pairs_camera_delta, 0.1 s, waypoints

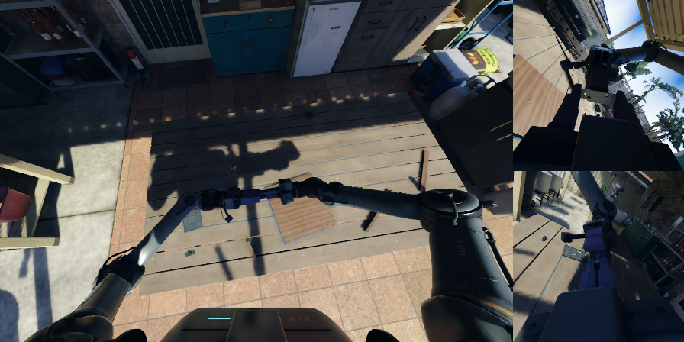R 23 96 698, -99 14 7, -15 -93 -33, 7. L 2 100 699, 99 -12 -7, -2 34 -94, 50. Base. Head 0 69. Camera 943, 0 -36 -93

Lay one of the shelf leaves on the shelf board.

R: position x=+1 y=+0 z=+0 rotation rx=+0.0 ry=+0.0 rz=-0.1 grip=-6 | L: position x=+0 y=+0 z=+0 rotation rx=-0.1 ry=-0.1 rz=+0.2 grip=+20 | base forward=+0 left=+0 turn_left=+0.0 | head pan=+0.6 tilt=+0.0
